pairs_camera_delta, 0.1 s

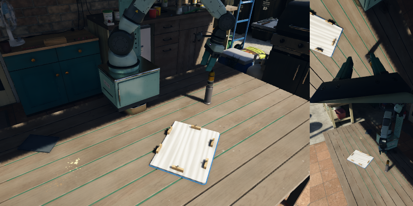R 253 -186 1078, -24 78 58, -21 -62 75, 52. Camera 697, 1 -84 -55

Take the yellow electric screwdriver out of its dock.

position x=+28 y=-18 z=+31 rotation rx=-1.7 ry=-2.2 rz=-8.1
